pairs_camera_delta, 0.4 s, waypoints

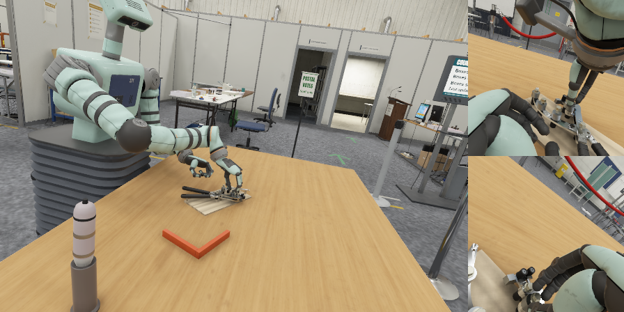R -6 117 951, -3 95 32, 79 22 -58, 11, tips 12 28 104, 20 52 105, 5 51 105. L -116 83 997, 20 76 -62, -94 -3 -34, 4, tips 15 -27 90, 15 -52 91, 5 -36 62. Base. Camera 449, 14 -94 -30

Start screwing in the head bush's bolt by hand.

R: position x=-1 y=+1 z=-2 rotation rx=+1.1 ry=-34.9 rz=-11.6 grip=+2 thumb thumb_x=+0 thumb_y=-1 thumb_z=+1 index index_x=+0 index_y=+0 index_z=+0 middle middle_x=+0 middle_y=+0 middle_z=+0 | L: position x=+0 y=+0 z=+0 grip=-1 thumb thumb_x=+0 thumb_y=+0 thumb_z=+0 index index_x=+0 index_y=+0 index_z=+0 middle middle_x=+0 middle_y=+0 middle_z=-1 | base forward=+0 left=+0 turn_left=+0.0
